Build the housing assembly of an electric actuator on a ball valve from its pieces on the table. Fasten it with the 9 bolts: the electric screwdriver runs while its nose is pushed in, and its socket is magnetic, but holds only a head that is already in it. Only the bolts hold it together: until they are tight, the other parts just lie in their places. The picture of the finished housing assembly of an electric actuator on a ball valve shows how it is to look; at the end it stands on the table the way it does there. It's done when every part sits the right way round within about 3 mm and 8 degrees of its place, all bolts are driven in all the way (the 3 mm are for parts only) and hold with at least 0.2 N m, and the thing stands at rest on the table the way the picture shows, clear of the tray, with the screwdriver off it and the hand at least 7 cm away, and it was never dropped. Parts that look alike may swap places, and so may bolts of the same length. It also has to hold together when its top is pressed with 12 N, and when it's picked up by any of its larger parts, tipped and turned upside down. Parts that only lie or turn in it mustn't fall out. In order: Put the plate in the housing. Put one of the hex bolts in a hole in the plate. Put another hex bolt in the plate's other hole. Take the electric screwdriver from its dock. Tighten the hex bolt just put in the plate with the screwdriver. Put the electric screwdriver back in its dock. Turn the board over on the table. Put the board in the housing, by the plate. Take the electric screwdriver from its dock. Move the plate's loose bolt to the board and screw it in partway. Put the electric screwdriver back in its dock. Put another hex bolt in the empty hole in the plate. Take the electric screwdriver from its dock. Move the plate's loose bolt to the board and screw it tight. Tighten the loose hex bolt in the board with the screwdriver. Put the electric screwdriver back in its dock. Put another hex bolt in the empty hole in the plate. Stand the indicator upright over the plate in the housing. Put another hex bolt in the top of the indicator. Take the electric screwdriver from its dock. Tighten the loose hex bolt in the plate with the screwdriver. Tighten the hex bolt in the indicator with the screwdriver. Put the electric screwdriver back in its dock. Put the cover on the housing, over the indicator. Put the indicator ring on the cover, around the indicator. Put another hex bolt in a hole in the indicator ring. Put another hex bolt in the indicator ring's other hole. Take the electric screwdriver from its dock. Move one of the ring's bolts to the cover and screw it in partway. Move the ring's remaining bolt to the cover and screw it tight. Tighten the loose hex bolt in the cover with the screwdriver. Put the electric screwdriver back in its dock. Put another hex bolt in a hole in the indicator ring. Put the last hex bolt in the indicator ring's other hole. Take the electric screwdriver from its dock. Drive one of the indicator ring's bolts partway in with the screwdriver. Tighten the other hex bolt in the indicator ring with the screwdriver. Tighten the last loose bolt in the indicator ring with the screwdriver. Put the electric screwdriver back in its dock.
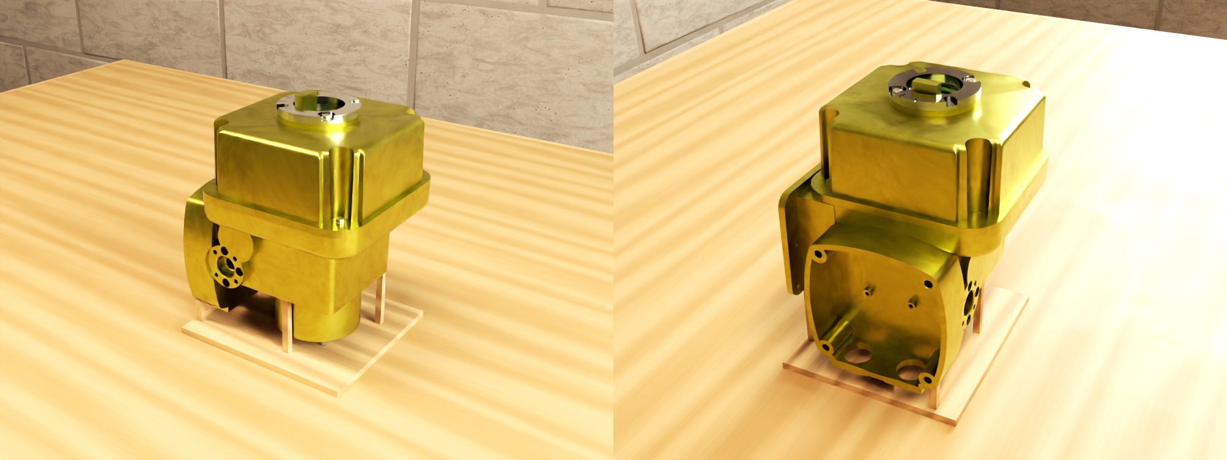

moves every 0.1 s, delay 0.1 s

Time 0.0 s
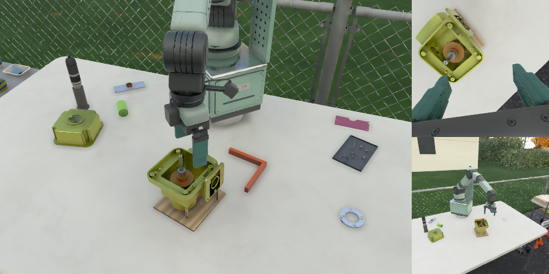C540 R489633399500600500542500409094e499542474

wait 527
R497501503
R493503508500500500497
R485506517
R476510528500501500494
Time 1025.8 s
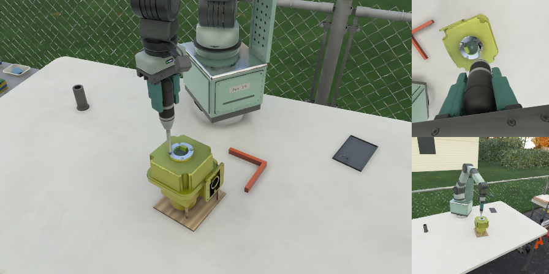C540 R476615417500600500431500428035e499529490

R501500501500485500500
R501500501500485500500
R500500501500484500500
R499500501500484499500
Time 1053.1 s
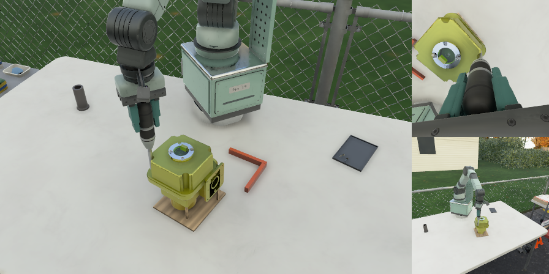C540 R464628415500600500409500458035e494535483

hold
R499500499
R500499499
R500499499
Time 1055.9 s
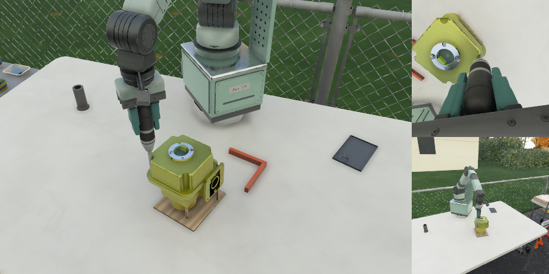C540 R464630415500600500409500458035e495536481

hold
hold
hold
hold
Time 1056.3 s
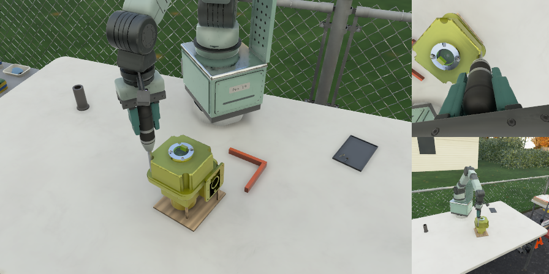C540 R464630415500600500409500458035e495536481

hold
hold
hold
hold
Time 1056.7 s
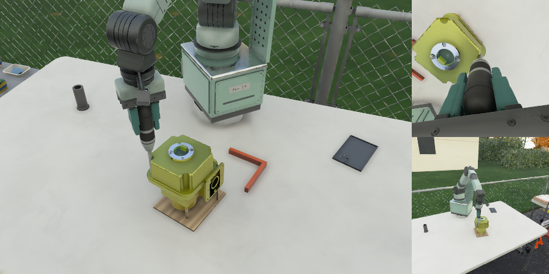C540 R464630415500600500409500458035e495536481

hold
hold
hold
hold
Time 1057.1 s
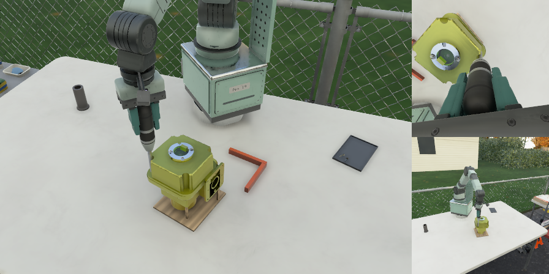C540 R464630415500600500409500458035e495536481

hold
hold
hold
hold
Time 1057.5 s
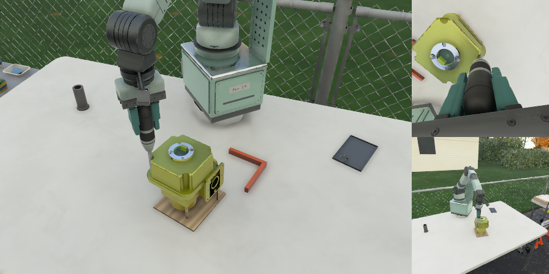C540 R464630415500600500409500458035e495536481

hold
hold
hold
hold
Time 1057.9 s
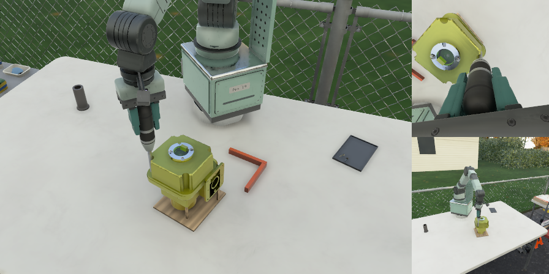C540 R464630415500600500409500458035e495536481

hold
hold
hold
hold
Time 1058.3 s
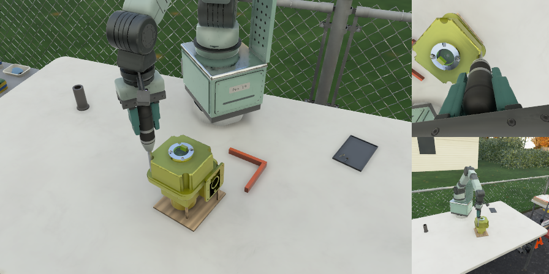C540 R464630415500600500409500458035e495536481

hold
hold
hold
hold
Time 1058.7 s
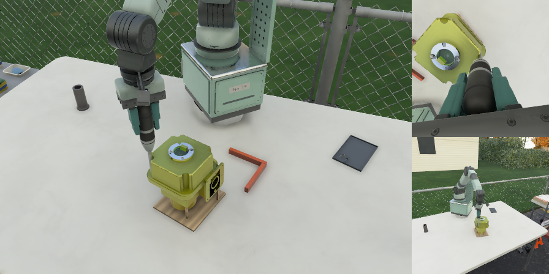C540 R464630415500600500409500458035e495536481

hold
hold
hold
hold
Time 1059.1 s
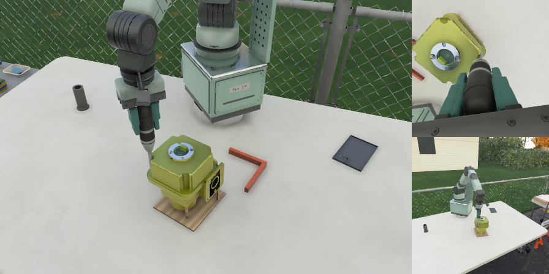C540 R464630415500600500409500458035e495536481

hold
hold
hold
hold
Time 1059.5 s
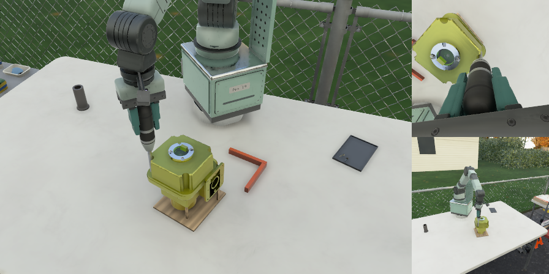C540 R464630415500600500409500458035e495536481

hold
hold
hold
hold
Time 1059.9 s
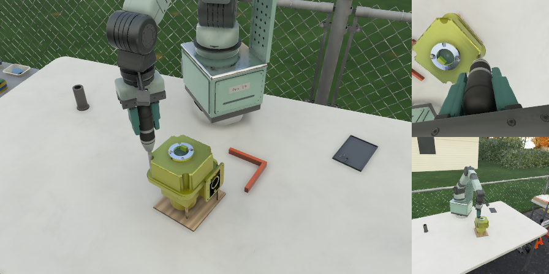C540 R464630415500600500409500458035e495536481

hold
hold
hold
hold
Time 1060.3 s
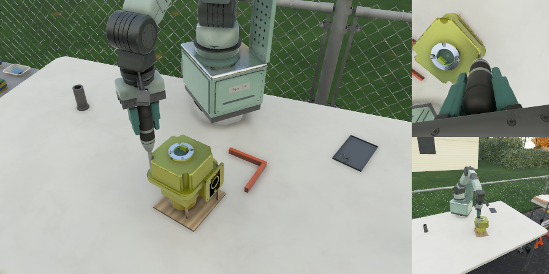C540 R464630415500600500409500458035e495536481

hold
R499498500
hold
R499497499
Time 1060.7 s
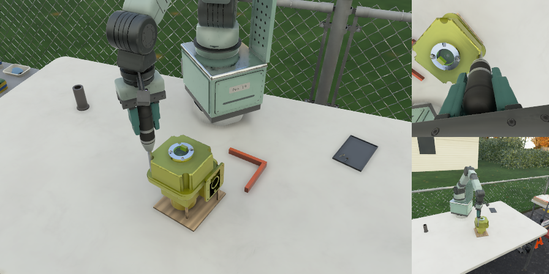C540 R464630415500600500409500458035e495536481

R498498499
R498498500
R497499501
hold
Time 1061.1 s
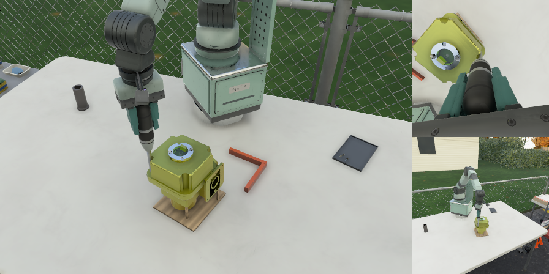C540 R463629414500600500409500458035e495536481

hold
R500498500500500501500
R501498500
hold
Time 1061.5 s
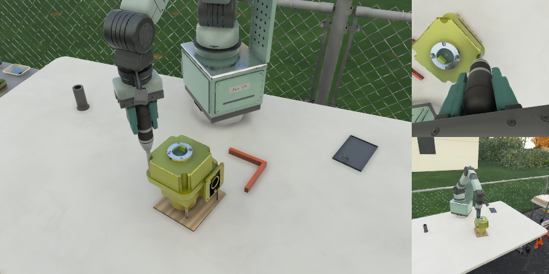C540 R463629415500600500409500458035e495536481

hold
R500499500
hold
hold
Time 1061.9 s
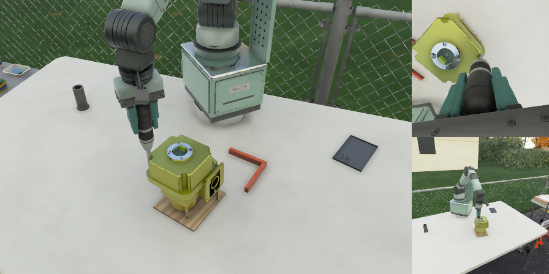C540 R463629415500600500409500458035e495536481

hold
hold
hold
hold
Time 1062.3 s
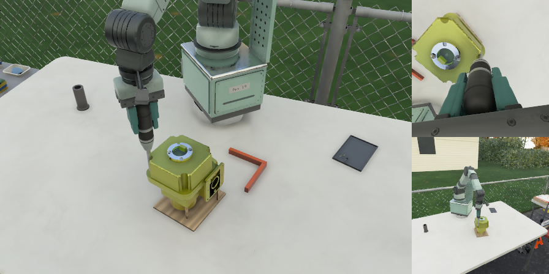C540 R463629415500600500409500458035e495536481

hold
hold
hold
hold
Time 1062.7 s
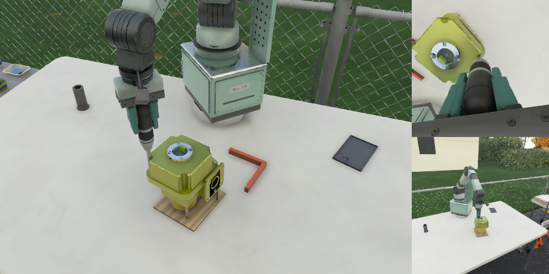C540 R463629415500600500409500458035e495536481

hold
hold
hold
hold
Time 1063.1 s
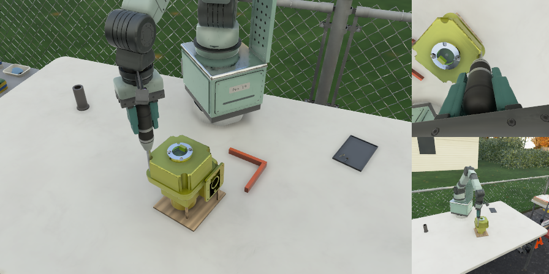C540 R463629415500600500409500458035e495536481

hold
hold
hold
hold
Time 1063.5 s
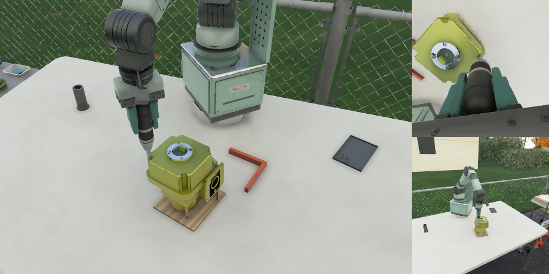C540 R463629415500600500409500458035e495536481

hold
R500500500
R500501500
R500502500
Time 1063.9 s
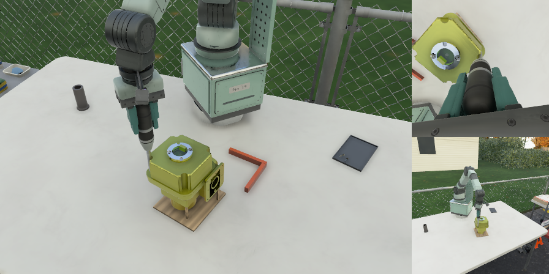C540 R463630415500600500409500458035e495536481

hold
R500501500
hold
hold
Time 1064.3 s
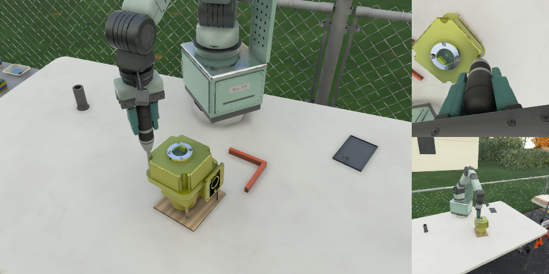C540 R463630415500600500409500458035e495536481

hold
R500500500
hold
hold
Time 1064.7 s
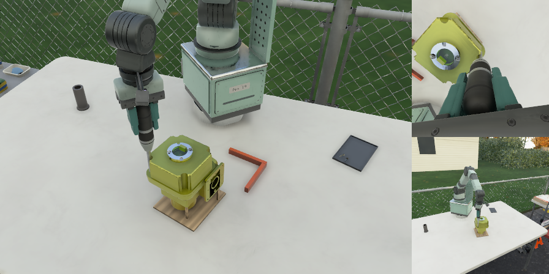C540 R463630415500600500409500458035e495536481

hold
hold
hold
hold
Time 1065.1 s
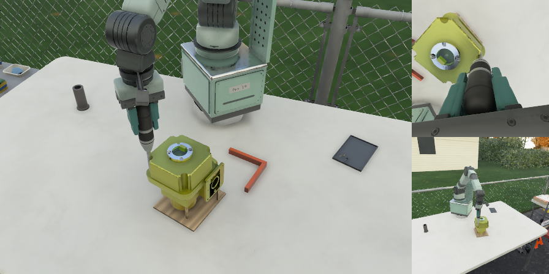C540 R463630415500600500409500458035e495536481

hold
R501500499
R503500499
R503500501
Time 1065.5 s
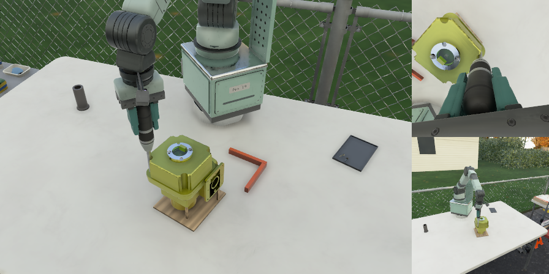C540 R463630415499600500409500458035e495536481

R500500503
R498500503
R496500501
R497500499
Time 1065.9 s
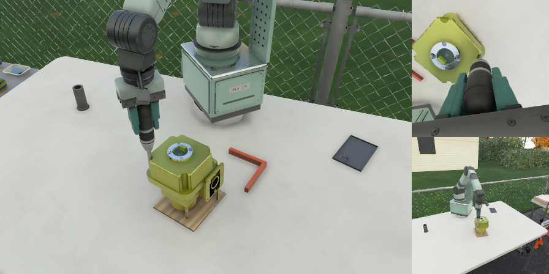C540 R463630415500600499409499458035e495536482

R498500497
R500500497
R502500498
R503500500
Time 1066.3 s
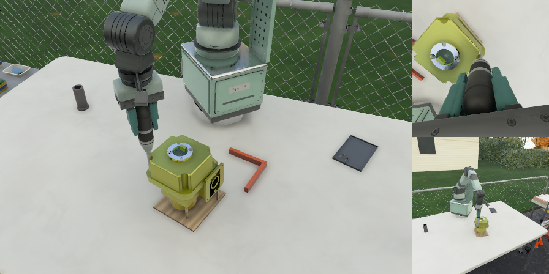C540 R463630414500600501409501458035e495537481

R502500502
R500500502
R499500502
R498500501
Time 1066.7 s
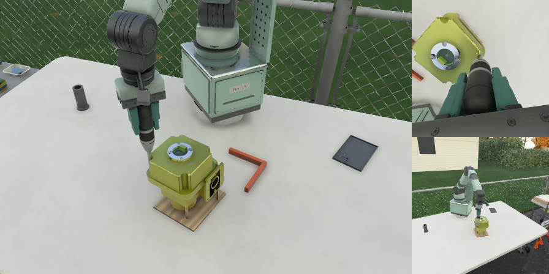C540 R463630415499600500409499458035e495536481

R497500500
R498500498
R499500497
R501500498
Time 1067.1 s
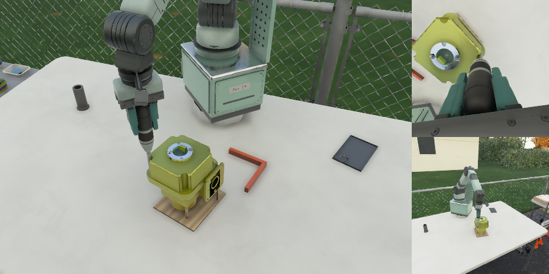C540 R463630415500600500409501458035e495536481

R502500500
R502500501
R501500502
R499500502
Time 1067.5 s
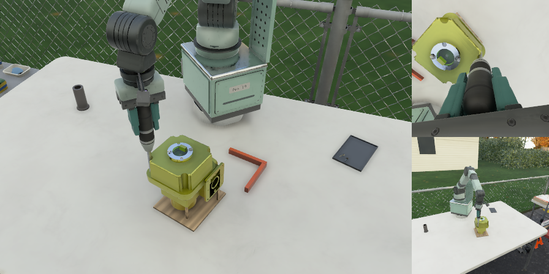C540 R463630415499600500409500458035e495536481

hold
R498500500
R498500499
R499500498
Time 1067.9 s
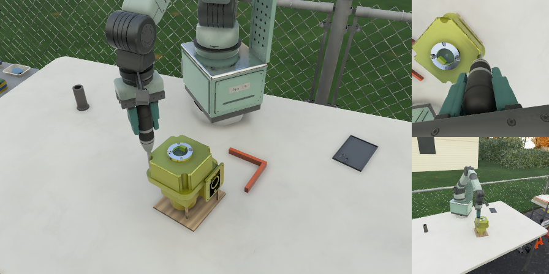C540 R463630415500600500409500458035e495536481

hold
R501500499
R500500501
hold
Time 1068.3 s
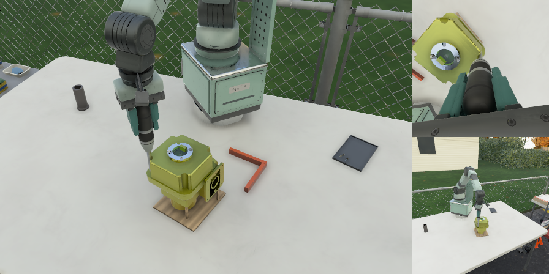C540 R463630415500600501409500458035e495537481

hold
hold
hold
hold
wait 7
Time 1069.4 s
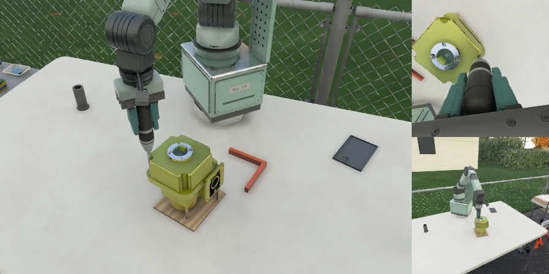C540 R463630415500600500409500458035e495536481

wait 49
R500501500
R500502500
R500503500
hold
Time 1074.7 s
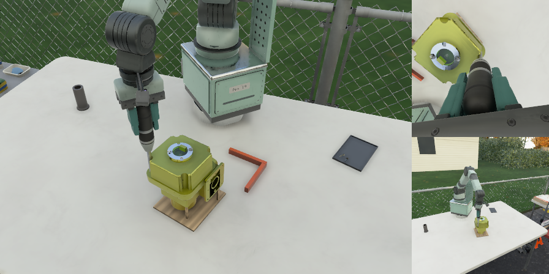C540 R463630415500600500409500458035e495536481

hold
R500503500
hold
hold
R500503500
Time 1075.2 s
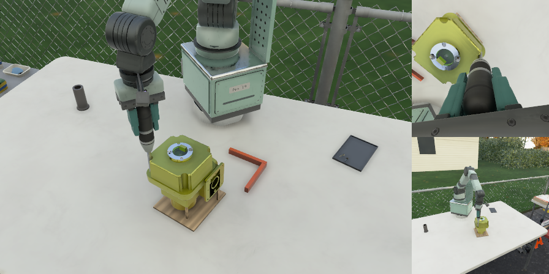C540 R463631415500600500409500458035e495537481

hold
hold
hold
R500503500
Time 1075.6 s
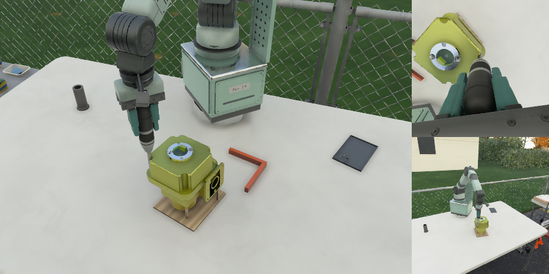C540 R463631415500600500409500458035e495537481

hold
hold
R500503500
hold
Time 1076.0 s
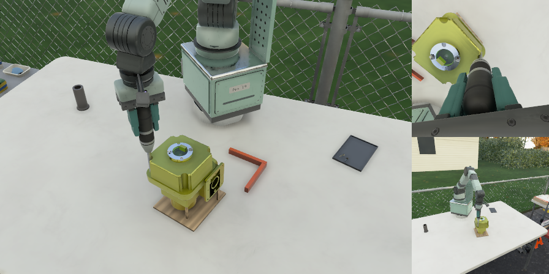C540 R463631415500600500409500458035e495537481

hold
R500503500
hold
hold
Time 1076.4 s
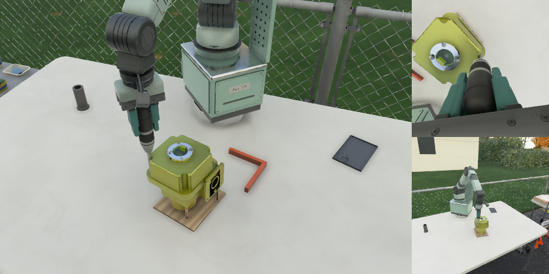C540 R463631415500600500409500458035e495537481

R500503500
hold
hold
Re504501497
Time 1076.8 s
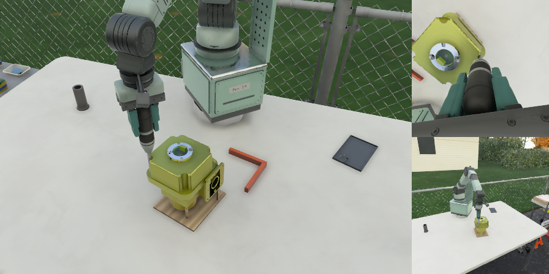C540 R463631415500600500409500458035e495537481

hold
hold
R500500500
R500496500
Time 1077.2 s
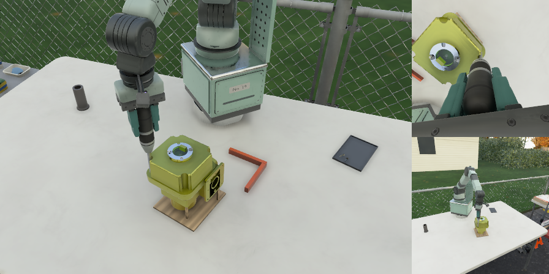C540 R463631415500600500409500458035e496537480

R499487500
R499475499
R498467499
R498468499
